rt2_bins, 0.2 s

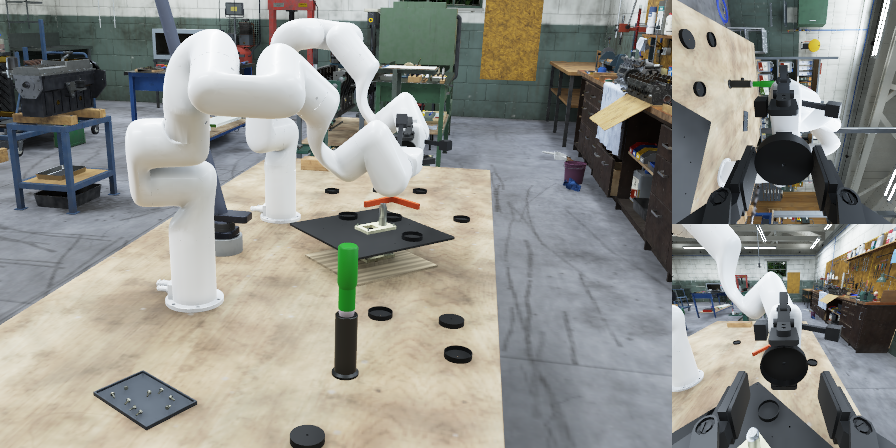R 470 -16 291, 0 100 0, 100 0 0, 64. L 470 50 292, 1 -100 0, 0 0 100, 51. Camera 630 -1581 596, -19 94 -29, 98 21 2

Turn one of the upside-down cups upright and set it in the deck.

0 127 139 128 128 128 128 72 128 128 128 128 128 128 136
